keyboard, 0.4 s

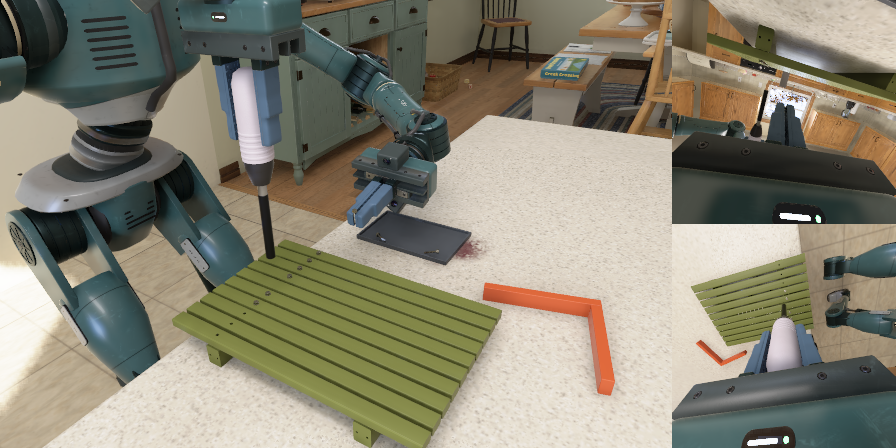R -88 153 480, 0 100 0, -82 0 57, 33. L 17 303 570, -55 20 -81, 83 6 -55, 2. Base. Camera 394, -2 48 88, 100 4 0

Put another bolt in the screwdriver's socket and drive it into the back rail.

R> d61 r29 w43 x33 L> a10 r11 s17 k5 e1 x2
